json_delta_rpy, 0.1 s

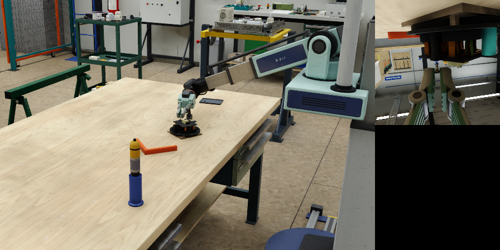R 617 104 832, -17 95 -26, -99 -17 3, 6. Base. Camera -200 1900 1488, 38 -86 -34, -91 -41 2

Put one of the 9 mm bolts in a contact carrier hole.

{"arm": {"position": {"x": 0.0, "y": 0.0, "z": -2.0}, "grip": 0.00}}
